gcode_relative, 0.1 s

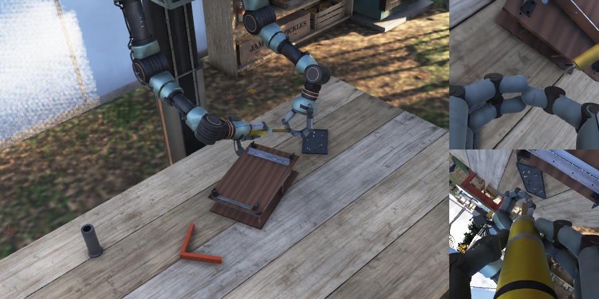R 442 -44 970, -1 87 -49, -73 -34 -60, 24, tips 0 -22 145, 12 19 146, -12 19 146. L 437 118 859, 0 -49 -87, -63 -68 38, 0, tips 0 6 129, 12 -5 130, -12 -5 130. Base. Camera 1488 -938 2012, -63 45 -63, 63 77 -8

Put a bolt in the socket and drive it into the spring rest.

T1 G91 G1 X3.2 Y-14.7 Z13.1 A-5.7 B1.1 C0.6 S8.9
T2 G91 G1 X2.9 Y13.7 Z-12.4 A5.0 B-0.2 C-1.8 S6.0
